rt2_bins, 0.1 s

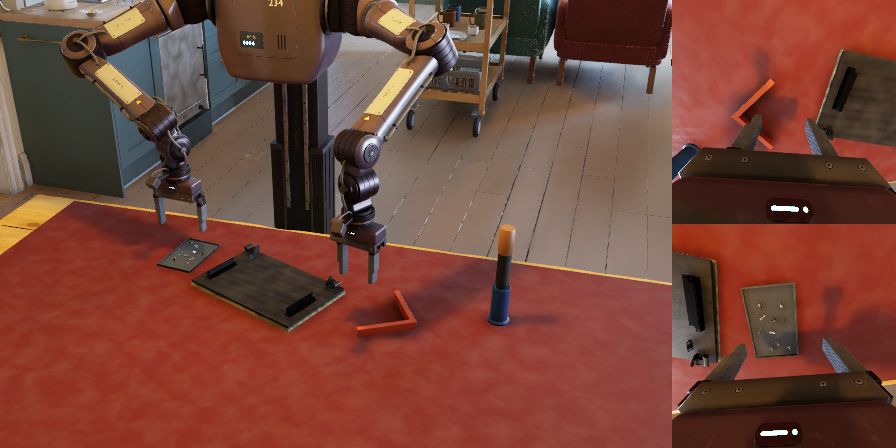R 338 -166 86, 1 1 -100, -11 -99 -1, 110. L 512 346 129, 0 0 -100, -28 -96 0, 62. Base. Camera 1923 746 1007, -85 -27 -46, -30 95 -1

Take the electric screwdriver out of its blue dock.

0 128 128 128 128 128 128 0 127 144 135 128 128 132 111 128 128 128
